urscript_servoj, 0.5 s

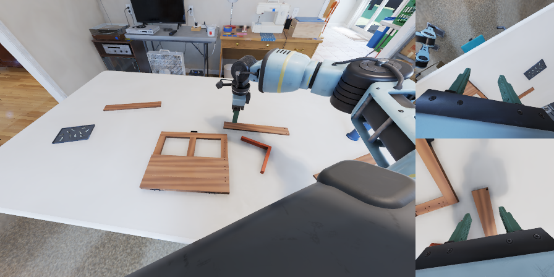R joints 123 43 -102 74 -86 80 -29, 612 -332 831, 0 0 -100, 86 -51 0, 62. L joints 129 70 -74 130 97 -100 -11, 414 310 1004, 21 0 -98, 92 34 19, 62. Torso joints 355. Base. Head -22 50. Camera 203 -29 1252, 59 -24 -77, -38 -93 0
servoj([2.1409, 0.7573, -1.7793, 1.2952, -1.4934, 1.3983, -0.5064]) # right
rq_move(111) # right
servoj([2.2483, 1.2299, -1.2949, 2.2642, 1.6932, -1.7452, -0.1850]) # left
rq_move(111) # left
set_torso([0.355])
set_base([0.000, 0.000, 0.0000])
set_head([-0.3873, 0.8733])

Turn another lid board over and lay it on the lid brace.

servoj([2.1160, 0.7712, -1.7834, 1.3022, -1.5079, 1.3712, -0.5094]) # right
rq_move(120) # right
